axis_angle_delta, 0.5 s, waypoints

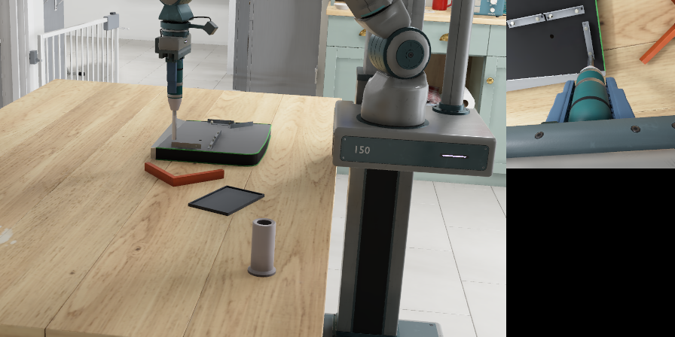R 32 -511 177, 0 1 -100, 100 -10 0, 36. Base. Camera 1964 -152 581, -95 -8 -29, -10 99 4

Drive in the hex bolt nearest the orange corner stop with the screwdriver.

position: 0.1 0.8 -0.8; rotation: -0.41 0.91 -0.02 0.5; gripper: 2.6
base: 0.0 0.0 0.0
